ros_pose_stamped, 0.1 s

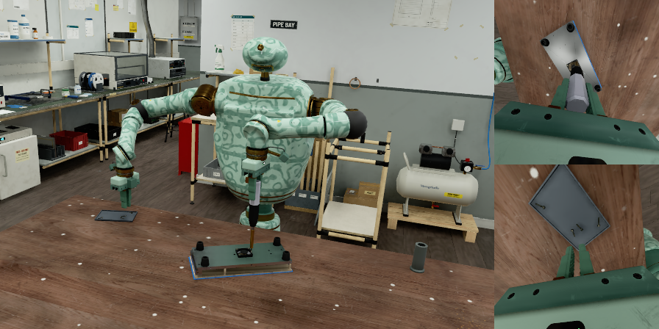R 306 -465 828, 0 1 -100, -98 19 0, 11. L 465 98 1015, 0 0 -100, 99 -15 0, 29. Base. Camera 1757 454 1515, -92 -27 -29, -30 95 5
right_pose: {position: {x: 0.3062, y: -0.4654, z: 0.8279}, orientation: {x: -0.635, y: 0.773, z: 0.003, w: 0.003}}
right_gripper: {position: 0.0108}
left_pose: {position: {x: 0.4653, y: 0.0981, z: 1.0154}, orientation: {x: -0.759, y: -0.651, z: -0.003, w: 0.001}}
left_gripper: {position: 0.0292}
base: {forward: 0.0000, left: 0.0000, turn_left: 0.000}

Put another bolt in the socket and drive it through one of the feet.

right_pose: {position: {x: 0.3043, y: -0.4757, z: 0.8075}, orientation: {x: -0.671, y: 0.742, z: 0.000, w: 0.001}}
left_pose: {position: {x: 0.4655, y: 0.0980, z: 1.0169}, orientation: {x: -0.758, y: -0.652, z: -0.003, w: 0.000}}
left_gripper: {position: 0.0192}
base: {forward: 0.0000, left: 0.0002, turn_left: 0.000}
